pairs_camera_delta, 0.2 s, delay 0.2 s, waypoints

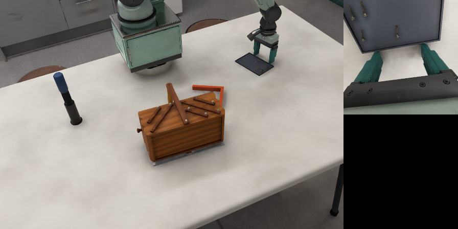R 425 -269 1509, 8 71 70, -61 -53 60, 80. Camera 920, -8 -71 -70

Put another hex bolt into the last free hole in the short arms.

position x=-9 y=+6 z=-4 rotation rx=+0.1 ry=+0.2 rz=+0.0
